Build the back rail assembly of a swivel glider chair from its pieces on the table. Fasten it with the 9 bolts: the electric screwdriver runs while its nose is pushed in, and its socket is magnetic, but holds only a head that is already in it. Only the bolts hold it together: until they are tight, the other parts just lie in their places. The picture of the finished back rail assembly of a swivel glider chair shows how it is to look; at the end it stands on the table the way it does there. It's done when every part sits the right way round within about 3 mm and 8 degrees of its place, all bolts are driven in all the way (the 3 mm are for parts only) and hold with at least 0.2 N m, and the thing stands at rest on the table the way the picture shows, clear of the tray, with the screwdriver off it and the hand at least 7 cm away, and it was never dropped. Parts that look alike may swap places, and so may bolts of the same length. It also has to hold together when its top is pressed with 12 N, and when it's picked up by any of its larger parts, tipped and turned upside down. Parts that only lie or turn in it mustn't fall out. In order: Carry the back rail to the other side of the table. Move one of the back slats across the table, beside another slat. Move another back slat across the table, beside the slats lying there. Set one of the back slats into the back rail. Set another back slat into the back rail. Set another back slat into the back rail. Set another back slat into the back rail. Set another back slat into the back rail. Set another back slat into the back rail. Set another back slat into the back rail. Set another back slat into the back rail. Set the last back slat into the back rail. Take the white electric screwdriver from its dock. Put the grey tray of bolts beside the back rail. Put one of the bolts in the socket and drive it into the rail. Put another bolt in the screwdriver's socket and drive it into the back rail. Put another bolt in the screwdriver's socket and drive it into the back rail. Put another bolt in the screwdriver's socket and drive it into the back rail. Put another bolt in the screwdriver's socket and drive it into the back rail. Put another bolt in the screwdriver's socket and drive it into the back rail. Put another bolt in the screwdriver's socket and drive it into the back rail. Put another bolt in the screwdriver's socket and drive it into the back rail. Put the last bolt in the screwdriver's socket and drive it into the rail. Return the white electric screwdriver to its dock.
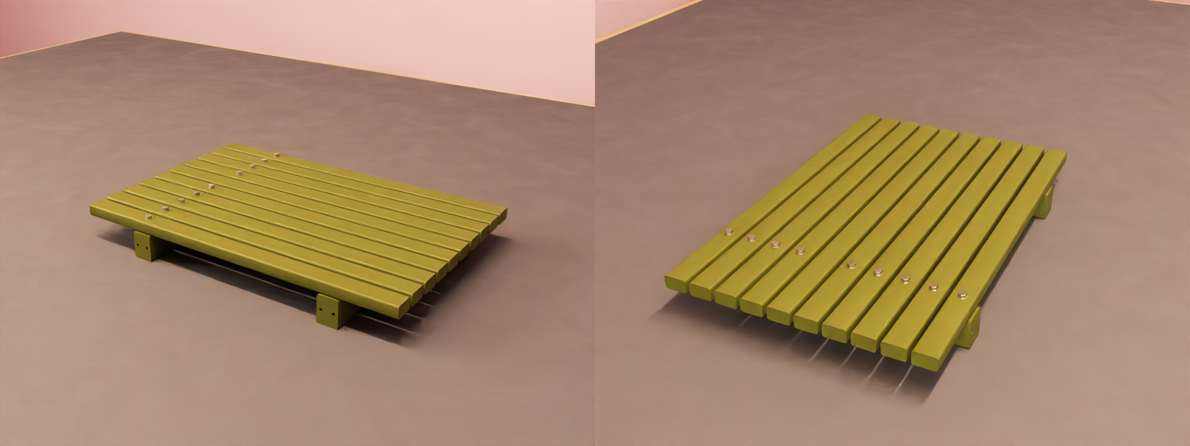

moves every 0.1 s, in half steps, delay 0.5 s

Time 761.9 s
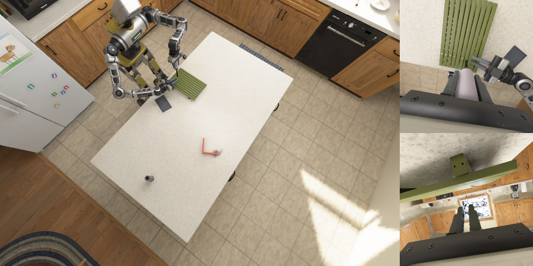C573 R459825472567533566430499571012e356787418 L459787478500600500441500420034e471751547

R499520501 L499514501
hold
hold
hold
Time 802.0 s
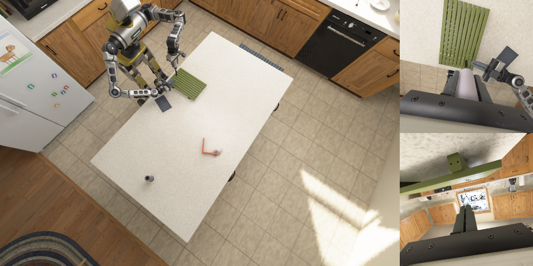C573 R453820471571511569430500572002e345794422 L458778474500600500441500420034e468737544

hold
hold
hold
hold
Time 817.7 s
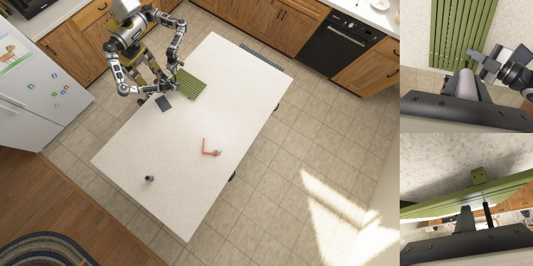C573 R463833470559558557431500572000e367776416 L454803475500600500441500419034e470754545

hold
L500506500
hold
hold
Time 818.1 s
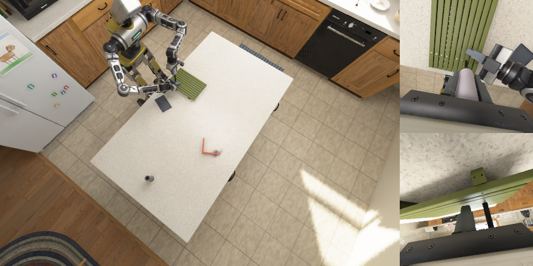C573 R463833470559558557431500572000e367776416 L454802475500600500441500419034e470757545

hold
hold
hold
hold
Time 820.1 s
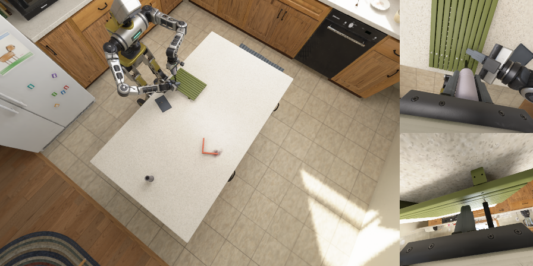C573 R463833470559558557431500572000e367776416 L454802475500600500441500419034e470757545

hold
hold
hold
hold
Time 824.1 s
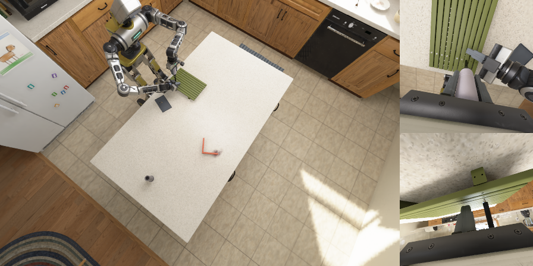C573 R463833470559558557431500572000e367776416 L454802475500600500441500419034e470757545

hold
hold
hold
hold
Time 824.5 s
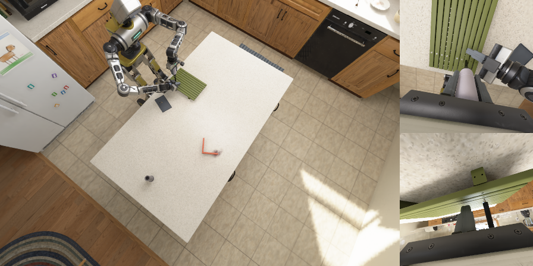C573 R463833470559558557431500572000e367776416 L454802475500600500441500419034e470757545

hold
hold
hold
hold
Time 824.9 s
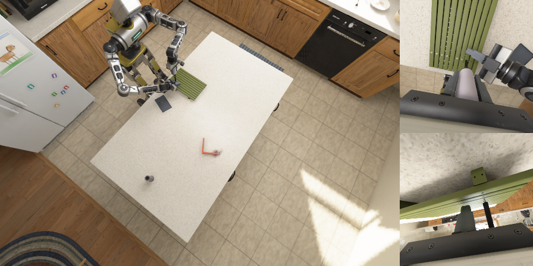C573 R463833470559558557431500572000e367776416 L454802475500600500441500419034e470757545

hold
hold
hold
hold
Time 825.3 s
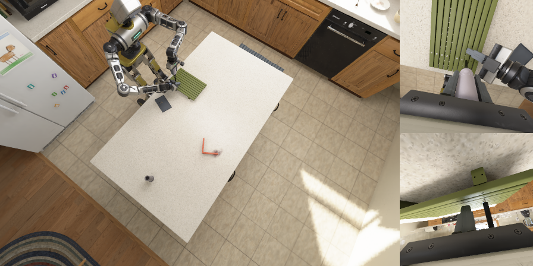C573 R463833470559558557431500572000e367776416 L454802475500600500441500419034e470757545

hold
hold
hold
hold
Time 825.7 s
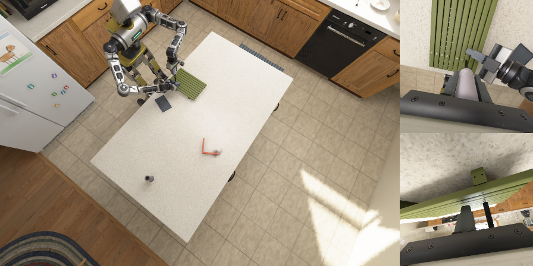C573 R463833470559558557431500572000e367776416 L454802475500600500441500419034e470757545

hold
hold
hold
hold
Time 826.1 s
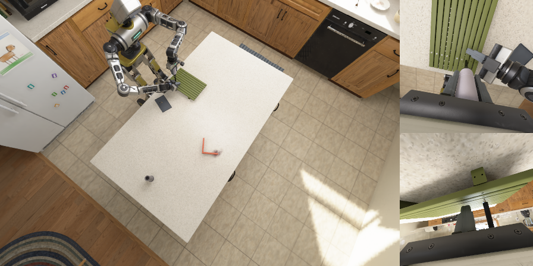C573 R463833470559558557431500572000e367776416 L454802475500600500441500419034e470757545

hold
hold
hold
hold
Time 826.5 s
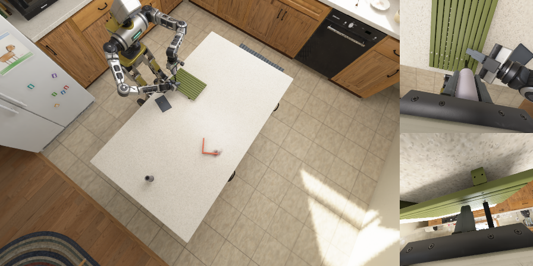C573 R463833470559558557431500572000e367776416 L454802475500600500441500419034e470757545

L499502499
L497500497
hold
L497500497
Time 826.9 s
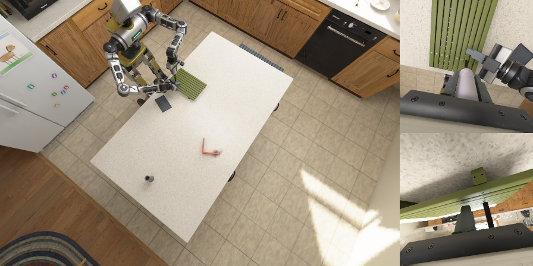C573 R463833470559558557431500572000e367776416 L454802475500600500441500419034e470757545

hold
hold
hold
hold
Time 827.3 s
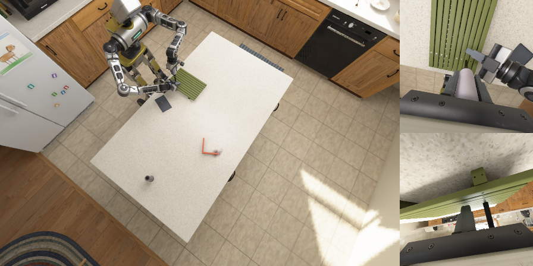C573 R463833470559558557431500572000e367776416 L454802475500600500441500419034e470757544

hold
hold
hold
hold
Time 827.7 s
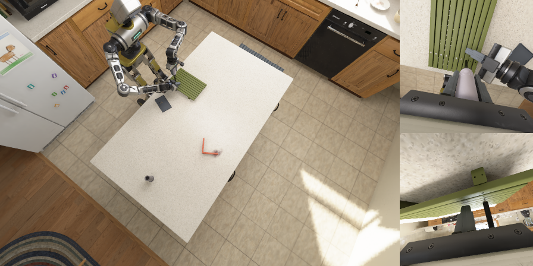C573 R463833470559558557431500572000e367776416 L454802475500600500441500419034e470757544

hold
hold
hold
hold
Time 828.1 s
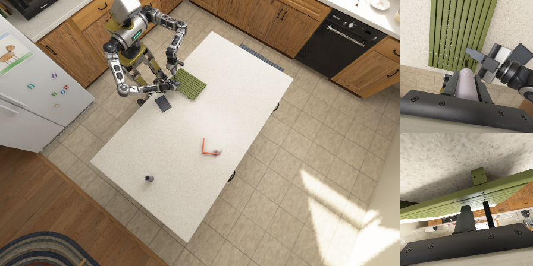C573 R463833470559558557431500572000e367776416 L454802475500600500441500419034e470757544

hold
hold
hold
hold
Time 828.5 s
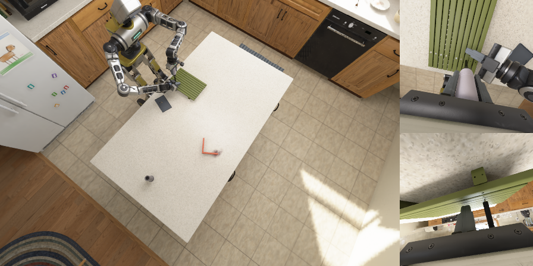C573 R463833470559558557431500572000e367776416 L454802475500600500441500419034e470757544

hold
hold
hold
hold
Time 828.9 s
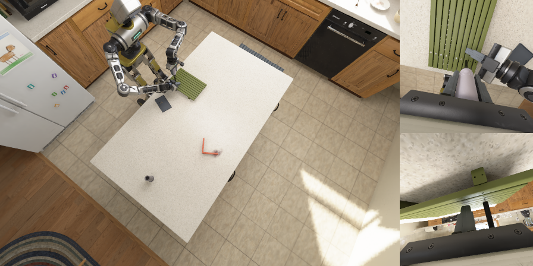C573 R463833470559558557431500572000e367776416 L454802475500600500441500419034e470757544

hold
hold
hold
hold
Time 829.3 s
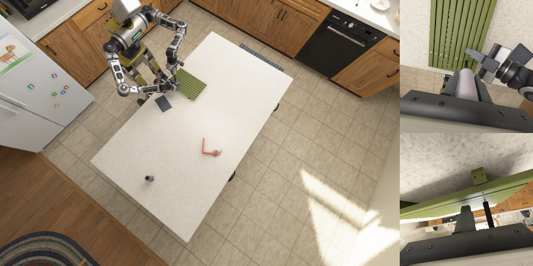C573 R463833470559558557431500572000e367776416 L454802475500600500441500419034e470757544

hold
hold
hold
hold
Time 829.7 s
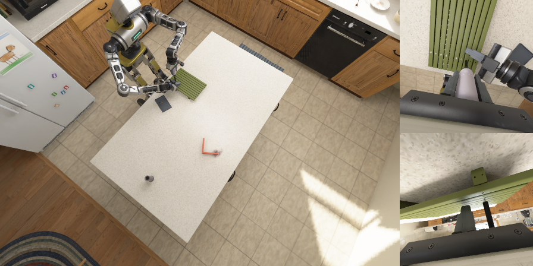C573 R463833470559558557431500572000e367776416 L454802475500600500441500419034e470757544

hold
hold
hold
hold
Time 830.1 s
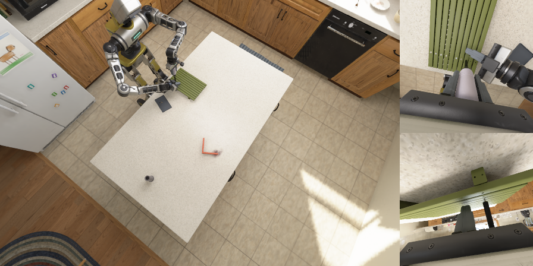C573 R463833470559558557431500572000e367776416 L454802475500600500441500419034e470757544

hold
hold
hold
hold
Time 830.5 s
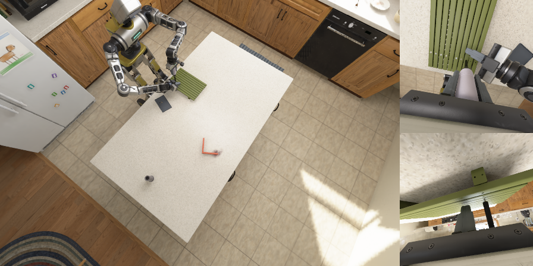C573 R463833470559558557431500572000e367776416 L454802475500600500441500419034e470757544

hold
hold
hold
hold
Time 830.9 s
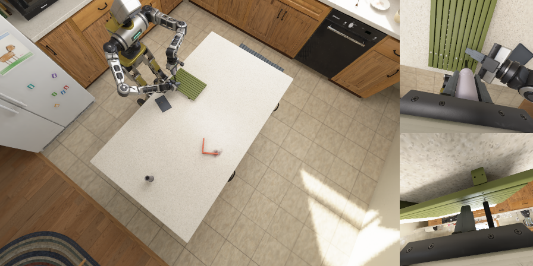C573 R463833470559558557431500572000e367776416 L454802475500600500441500419034e470757544

hold
hold
L499502501
L499504501
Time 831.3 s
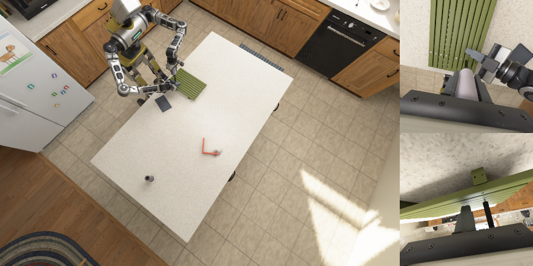C573 R463833470559558557431500572000e367776416 L454802475500600500441500419034e470757544

L500508500
hold
L500508500
L499510501
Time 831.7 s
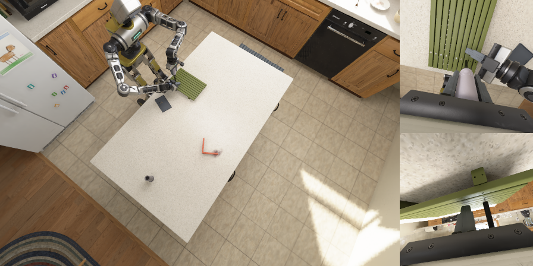C573 R463833470559558557431500572000e367776416 L454802475500600500441500419034e470757544

hold
hold
L500510500
hold
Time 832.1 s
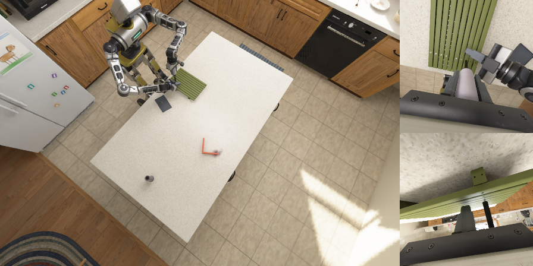C573 R463833470559558557431500572000e367776416 L454802475500600500441500419034e470757544

hold
L499510499
hold
hold
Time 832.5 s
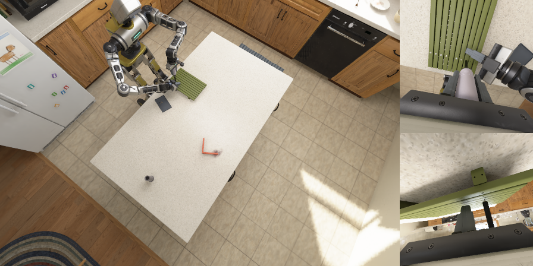C573 R463833470559558557431500572000e367776416 L454802475500600500441500419034e470758544

hold
hold
hold
Le492552497
